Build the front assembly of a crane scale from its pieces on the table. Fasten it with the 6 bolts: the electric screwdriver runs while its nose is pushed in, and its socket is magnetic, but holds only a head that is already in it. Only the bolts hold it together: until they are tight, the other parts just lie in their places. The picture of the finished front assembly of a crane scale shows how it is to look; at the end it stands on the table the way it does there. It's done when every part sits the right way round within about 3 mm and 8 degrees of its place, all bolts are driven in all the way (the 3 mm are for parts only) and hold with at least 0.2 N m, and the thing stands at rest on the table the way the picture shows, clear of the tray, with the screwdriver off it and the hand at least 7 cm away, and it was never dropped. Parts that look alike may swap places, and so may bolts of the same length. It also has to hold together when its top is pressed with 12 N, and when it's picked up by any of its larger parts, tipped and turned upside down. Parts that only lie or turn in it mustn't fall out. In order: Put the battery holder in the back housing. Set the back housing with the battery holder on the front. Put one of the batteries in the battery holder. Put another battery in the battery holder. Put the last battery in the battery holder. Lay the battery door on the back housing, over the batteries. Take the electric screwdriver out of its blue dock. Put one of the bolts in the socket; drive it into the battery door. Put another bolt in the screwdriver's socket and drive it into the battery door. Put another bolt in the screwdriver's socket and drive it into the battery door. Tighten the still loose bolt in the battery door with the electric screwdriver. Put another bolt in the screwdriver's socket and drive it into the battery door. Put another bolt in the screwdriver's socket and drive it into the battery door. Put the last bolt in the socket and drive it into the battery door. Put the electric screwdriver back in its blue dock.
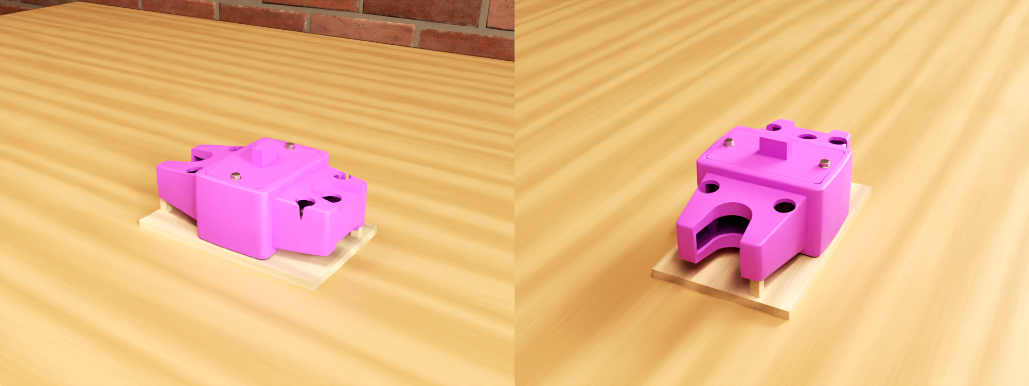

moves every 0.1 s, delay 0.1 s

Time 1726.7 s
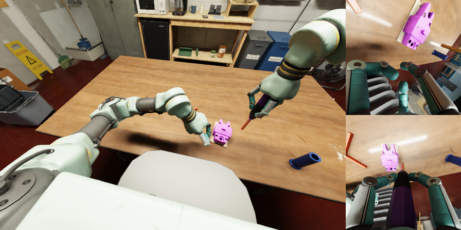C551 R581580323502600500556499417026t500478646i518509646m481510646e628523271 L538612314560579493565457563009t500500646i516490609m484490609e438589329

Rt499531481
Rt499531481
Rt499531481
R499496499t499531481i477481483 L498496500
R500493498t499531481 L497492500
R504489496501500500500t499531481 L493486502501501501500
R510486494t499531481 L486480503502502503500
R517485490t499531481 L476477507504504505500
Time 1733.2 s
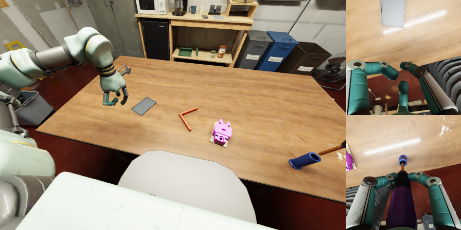C551 R644578292502600504556502417026t500478646i518509646m482510646e645537221 L441592346500600500600500500009t500500646i516490609m484490609e382542309

R499529499t499531481
R499530500t499531481
R499530500t499531481
R499526500t499531481
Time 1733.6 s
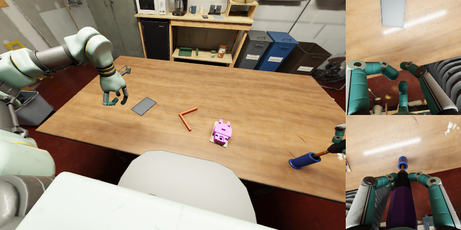C551 R644589292502600504556502417026t500478646i518509646m482510646e645541220 L441592346500600500600500500009t500500646i516490609m484490609e382542309

R499522499500501501500t499531481
R499516499t499531481
R500510499500500500500t499531481
R499504499t499531481
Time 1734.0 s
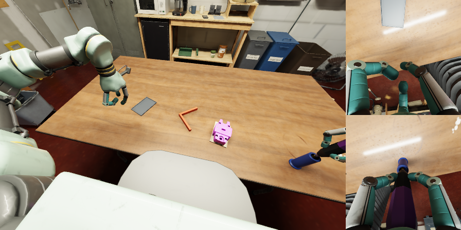C551 R644598292501600503555502416026t500478646i518509646m482510646e646544219 L441592346500600500600500500009t500500646i516490609m484490609e382542309

Rt499531481
Rt499531481
Rt499531481
Rt499531481
Rt499531481
Rt499531481
Rt499531481
Rt499531481
Rt499531481
Rt499531481
Rt499531481
Rt499531481
Rt499531481
Rt499531481
Rt499531481
Rt499531481
Rt499531481
Rt499531481
R499499499t499531481
R499501498t499531481
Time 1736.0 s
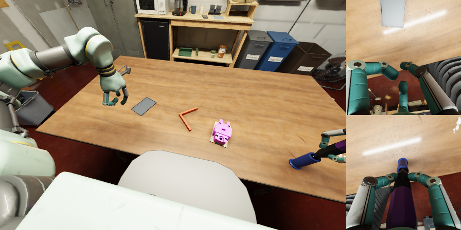C551 R644599292502600504555502417026t500478646i518509646m482510646e646544219 L441592346500600500600500500009t500500646i516490609m484490609e382542309

R499502498t499531481
R499503498t499531481
R499503499t499531481
R498504499t499531481
